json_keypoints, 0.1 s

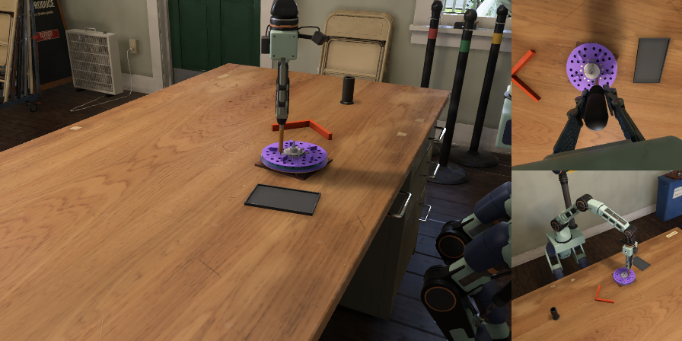R 572 283 152, 0 0 -100, -42 91 0, 32. Base. Camera 110 1312 509, 42 -81 -42, -89 -46 1
{"arm": {"points": [571.7, 283.8, 271.6, 582.7, 259.9, 151.7, 560.9, 306.8, 151.5]}, "base": [0.0, 0.0, 0.000]}

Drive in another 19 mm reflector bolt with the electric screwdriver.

{"arm": {"points": [571.6, 283.8, 272.0, 576.1, 274.3, 152.1, 567.7, 292.5, 152.0]}, "base": [0.0, 0.2, 0.000]}
